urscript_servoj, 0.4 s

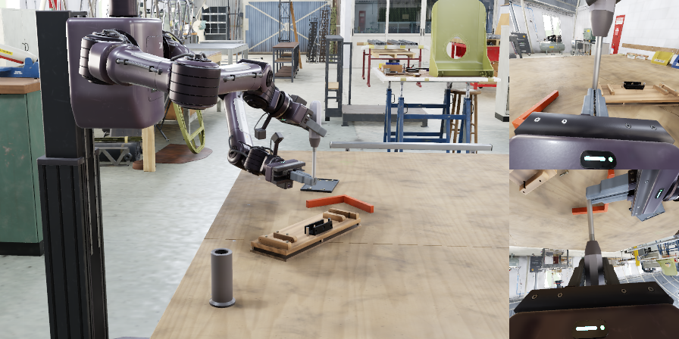R joints 82 40 -89 117 -35 -39 108, 551 33 985, 69 48 -54, -57 82 0, 29. L joints 62 45 -120 100 47 -9 -117, 537 35 850, 75 -66 -9, -66 -75 0, 2. Torso joints 684. Base. Camera 560 -1653 1265, -10 97 -22, 99 10 0
servoj([1.4236, 0.6953, -1.5508, 2.0372, -0.6085, -0.6803, 1.8817]) # right
rq_move(187) # right
servoj([1.0786, 0.7814, -2.0964, 1.7522, 0.8195, -0.1636, -2.0455]) # left
rq_move(251) # left
set_torso([0.684])
set_base([0.000, 0.000, 0.0000])

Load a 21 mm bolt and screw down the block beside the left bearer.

servoj([1.4452, 0.7798, -1.5603, 1.9779, -0.5257, -0.3090, 1.6374]) # right
rq_move(255) # right
servoj([1.1899, 0.8145, -2.1332, 1.6467, 0.6729, 0.1898, -1.9173]) # left
rq_move(255) # left
set_torso([0.680])
set_base([0.000, 0.000, 0.0002])
